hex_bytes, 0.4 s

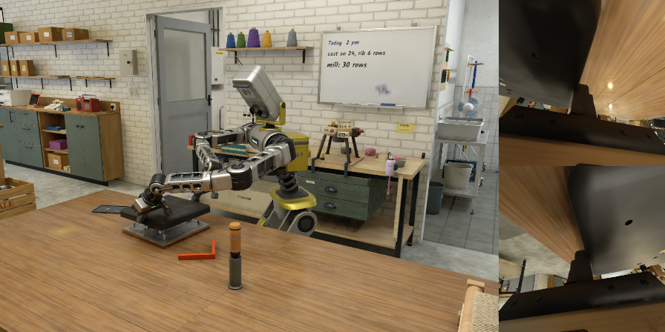R -246 570 1683, -49 80 34, -59 -2 -81, 0. L -419 567 1453, -47 80 38, -61 2 -79, 0. Base. Camera 666, 0 24 97, 100 0 0

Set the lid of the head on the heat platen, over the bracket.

8837E58C38247EB7FFFFF8808028D78207D6802FF1800800800
